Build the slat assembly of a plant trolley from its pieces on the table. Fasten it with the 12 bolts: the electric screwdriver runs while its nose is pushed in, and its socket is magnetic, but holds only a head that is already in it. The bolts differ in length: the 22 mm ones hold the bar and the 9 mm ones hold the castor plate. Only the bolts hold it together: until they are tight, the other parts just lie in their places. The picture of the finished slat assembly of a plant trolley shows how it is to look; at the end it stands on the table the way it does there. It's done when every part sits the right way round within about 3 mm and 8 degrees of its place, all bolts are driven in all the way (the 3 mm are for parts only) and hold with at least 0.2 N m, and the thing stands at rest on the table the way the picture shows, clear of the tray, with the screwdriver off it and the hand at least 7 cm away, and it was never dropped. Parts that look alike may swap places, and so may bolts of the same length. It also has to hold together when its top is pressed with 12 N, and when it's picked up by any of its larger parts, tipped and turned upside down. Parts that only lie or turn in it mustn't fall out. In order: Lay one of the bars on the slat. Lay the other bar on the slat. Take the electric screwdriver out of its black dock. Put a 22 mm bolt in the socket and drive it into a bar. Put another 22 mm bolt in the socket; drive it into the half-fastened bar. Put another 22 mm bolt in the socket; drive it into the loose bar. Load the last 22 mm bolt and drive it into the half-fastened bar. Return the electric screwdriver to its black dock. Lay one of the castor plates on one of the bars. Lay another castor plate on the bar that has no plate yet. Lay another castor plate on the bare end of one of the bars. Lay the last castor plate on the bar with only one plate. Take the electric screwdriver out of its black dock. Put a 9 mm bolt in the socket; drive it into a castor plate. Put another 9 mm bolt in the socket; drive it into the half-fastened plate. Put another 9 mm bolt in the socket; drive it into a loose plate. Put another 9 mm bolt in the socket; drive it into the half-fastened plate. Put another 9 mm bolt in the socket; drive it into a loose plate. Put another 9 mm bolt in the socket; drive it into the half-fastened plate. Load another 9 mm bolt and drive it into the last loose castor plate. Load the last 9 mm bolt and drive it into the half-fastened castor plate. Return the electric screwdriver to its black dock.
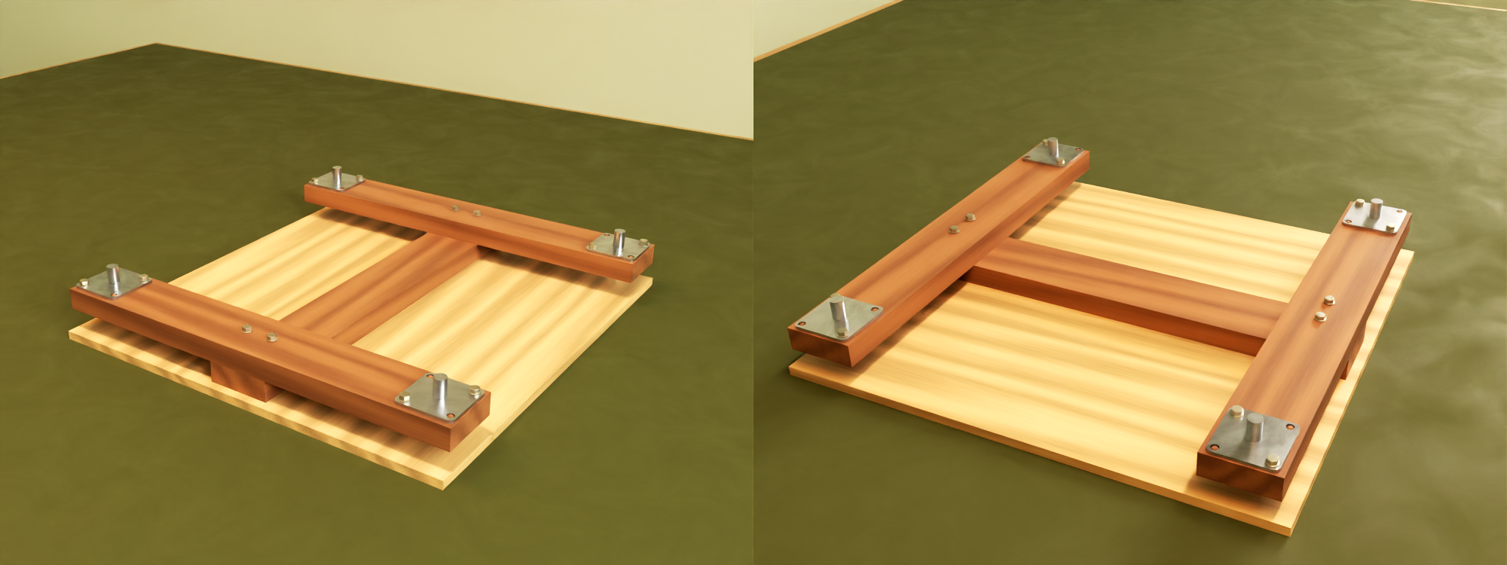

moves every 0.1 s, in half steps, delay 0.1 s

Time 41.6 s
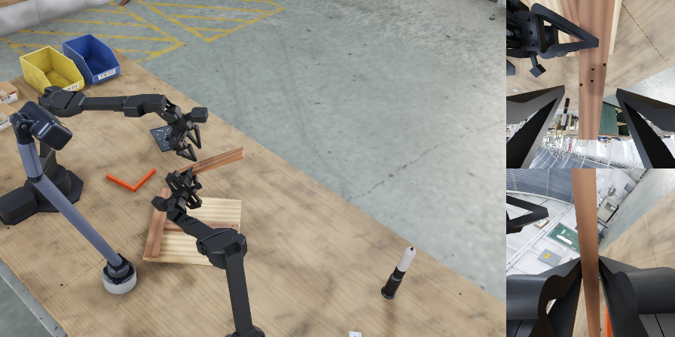C543 R477782539514502599551586491015 L481762536557581491510504599062

L525502506
R504464499 L528506506
L531506506
L530506508499500493500
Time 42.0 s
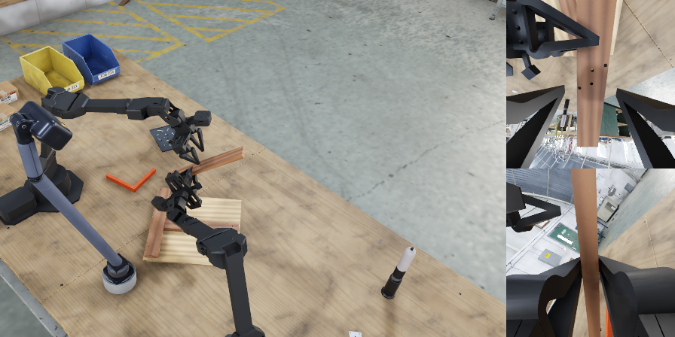C543 R476781539514501599551586492015 L484766536557582491510504599062

L527502505
L523496503
L518490499
L516488496497500491500
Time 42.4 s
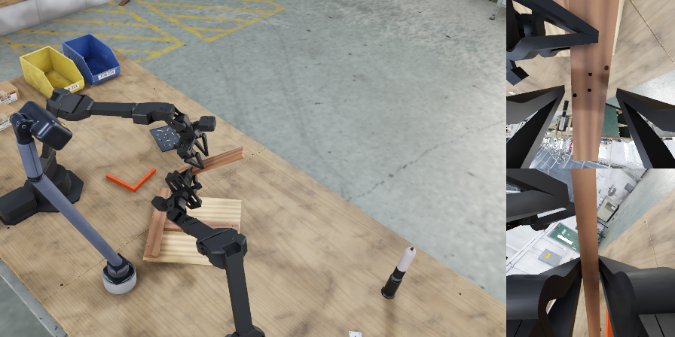C543 R476781539514501599550586492015 L488771536557582491510504599062

L514484495
L511482495
L509482495
hold
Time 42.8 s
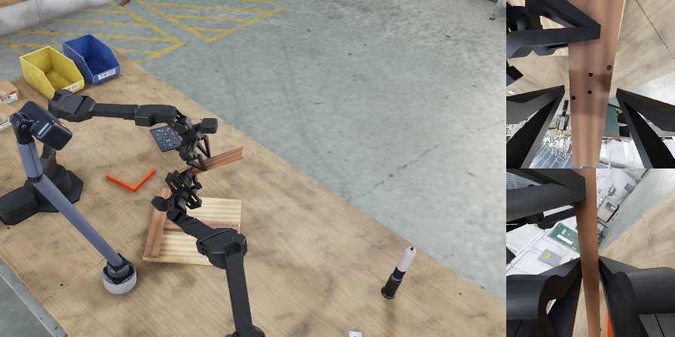C543 R477781539514501599550586492015 L489772536558581491510504599062

hold
L504476496499500493460
L504474496499500493460
L504474496499500493460
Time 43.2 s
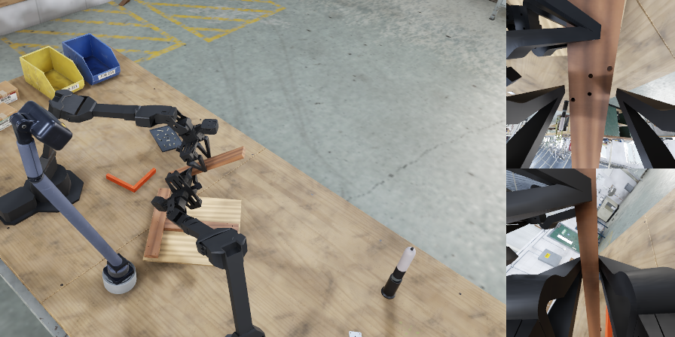C543 R477781539514501599550586492015 L490772536557581491510504599058

L504476496500500494460
L504476499500500494490
L504476499500500494490
L503474500499500493490
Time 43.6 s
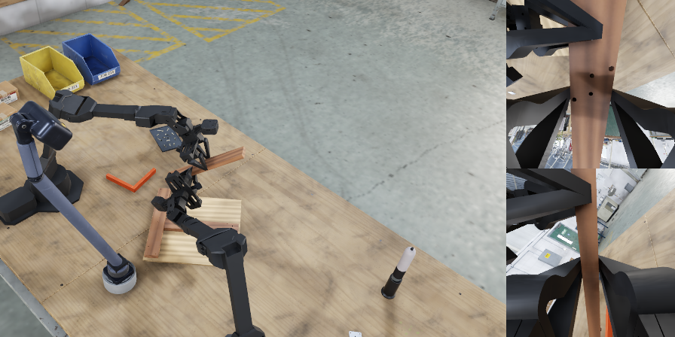C543 R477781539514501599550586492015 L490772535557581490510504599043

L501470501
L500468503499498493500
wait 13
R504464499507502502521
hold
hold
hold
hold
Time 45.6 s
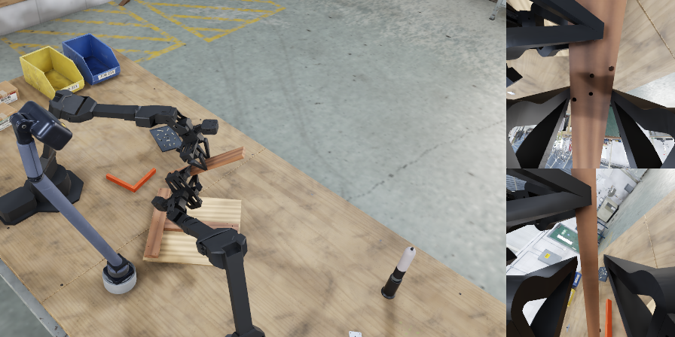C543 R477781539515501599551586492036 L489772535557582491510504599043

R500462497
R499460493508498503500 L503466503
R497460489507498504500 L503464503499500490500
R496460484508498506500 L500464503
R495458474
R492458466 L500464503
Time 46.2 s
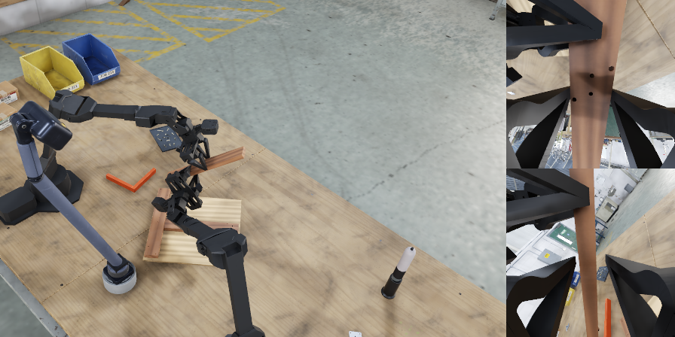C543 R477782538514501599551586491036 L490772535557581491510504599043

R490460455
R488462445507500504500
R490462440
R491464439
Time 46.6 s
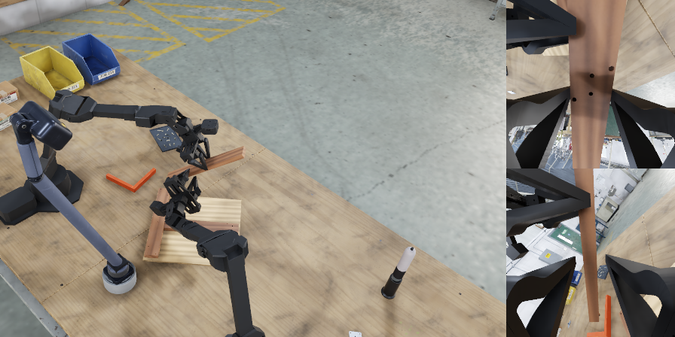C543 R476781533514501599551586492036 L490772535558581490510504599043

R495464449
R498466460
R500466475
hold
